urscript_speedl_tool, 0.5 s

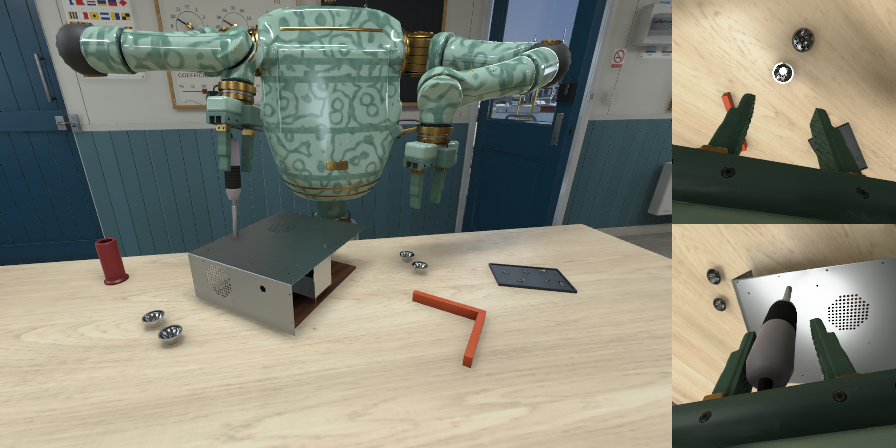R -202 109 631, -9 98 -18, 42 20 89, 49. L 188 189 644, -2 100 4, 81 0 58, 54. Base. Camera 364, 0 35 94, 100 1 0

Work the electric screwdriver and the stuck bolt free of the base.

speedl(in_tool([0.007, -0.005, 0.002, -0.13, 0.00, 0.00]), a=5) # right
rq_move(124) # right
speedl(in_tool([0.000, 0.000, 0.000, 0.00, 0.00, 0.00]), a=5) # left
rq_move(130) # left
set_base([0.000, 0.000, 0.000])
